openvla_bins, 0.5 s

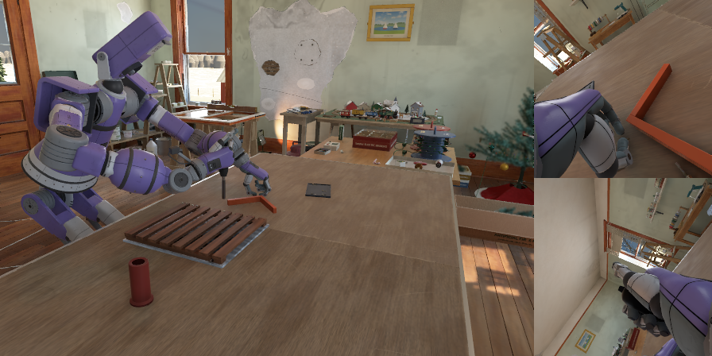R -128 -119 1170, 12 -58 81, 98 -3 -17, 0, tips 66 95 79, 21 34 77, 5 29 64, -11 28 60. L -34 72 1383, 1 96 29, -99 -2 11, 0, tips 17 -36 107, 18 -58 108, 6 -44 74, -10 -40 66. Base. Camera 1237, 2 -96 -29

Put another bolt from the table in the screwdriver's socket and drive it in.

128 128 128 128 128 128 0 128 128 128 128 128 128 128 128 128 128 128 128 128 134 129 128 128 128 0 129 128 128 128 129 128 128 128 128 128 128 128 128 128 128
